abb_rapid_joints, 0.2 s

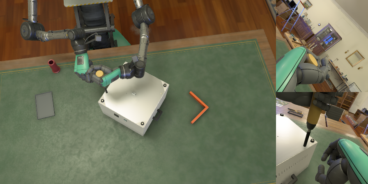R joints 57 18 -50 106 12 -87 73, 581 3 219, 27 27 -92, 95 -25 21, 2, tips 18 34 106, 18 60 108, 6 43 74, -10 40 66, -21 39 60. L joints 68 16 -32 53 129 -67 11, 616 3 387, -51 -86 10, -86 50 -11, 0, tips 36 -63 103, 19 -36 70, 5 -34 69, -9 -33 62, -22 -32 59. Torso joints 242. Base. Camera 1094 150 1296, -36 5 -93, 14 99 0
T_ROB_R: MoveAbsJ [56.6,18.4,-50.0,105.6,11.8,-86.7,72.6], vmax, fine, tool0;
T_ROB_R: g_MoveTo 2.4;
T_ROB_R: Set_thumb [17.7,34.2,106.1];
T_ROB_R: Set_index [18.1,59.8,107.8];
T_ROB_R: Set_middle [6.3,43.4,74.5];
T_ROB_R: Set_ring [-9.9,40.3,65.9];
T_ROB_R: Set_little [-21.5,38.9,59.7];
T_ROB_L: MoveAbsJ [68.3,15.7,-32.4,52.8,129.3,-67.1,10.8], vmax, fine, tool0;
T_ROB_L: g_MoveTo 0.0;
T_ROB_L: Set_thumb [35.7,-63.2,102.5];
T_ROB_L: Set_index [19.5,-35.7,69.8];
T_ROB_L: Set_middle [5.2,-34.5,69.4];
T_ROB_L: Set_ring [-9.2,-32.8,62.0];
T_ROB_L: Set_little [-21.8,-32.1,59.1];
Set_torso [242.0];
Set_base [0.0,0.0,0.0];

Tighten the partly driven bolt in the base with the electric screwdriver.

T_ROB_R: MoveAbsJ [56.6,18.4,-50.0,105.6,11.9,-86.6,72.6], vmax, fine, tool0;
T_ROB_R: g_MoveTo 2.7;
T_ROB_R: Set_thumb [17.8,34.1,106.2];
T_ROB_R: Set_index [18.7,59.3,107.5];
T_ROB_R: Set_middle [6.2,44.0,74.3];
T_ROB_R: Set_ring [-9.9,40.3,66.0];
T_ROB_R: Set_little [-21.3,39.0,59.7];
T_ROB_L: MoveAbsJ [67.7,15.5,-32.3,52.8,129.6,-66.9,11.2], vmax, fine, tool0;
T_ROB_L: Set_thumb [34.6,-65.2,101.5];
T_ROB_L: Set_index [20.0,-42.9,55.0];
T_ROB_L: Set_middle [4.7,-44.5,60.5];
T_ROB_L: Set_ring [-10.9,-42.8,58.0];
T_ROB_L: Set_little [-21.7,-39.2,48.5];
